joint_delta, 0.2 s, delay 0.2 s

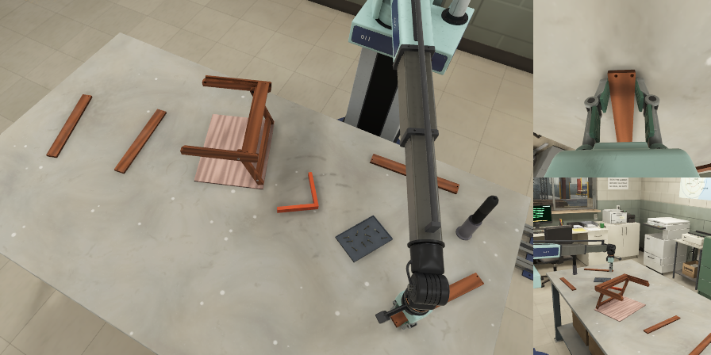R joints -24 80 247 262 -1 -81 61, 918 391 17, 0 0 -100, -59 -81 1, 37. Torso joints 675. Base. Camera 1376 225 1177, -48 -27 -83, -49 87 0

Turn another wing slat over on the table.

R500508499499500492500499
